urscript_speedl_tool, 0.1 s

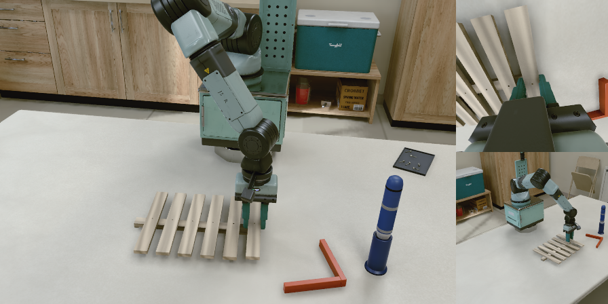R 73 650 855, 0 100 0, 100 0 -9, 30. Camera 682, 1 47 88, 100 -1 0

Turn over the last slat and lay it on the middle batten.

speedl(in_tool([0.001, 0.000, 0.012, 0.00, 0.00, 0.00]), a=5)
rq_move(255)
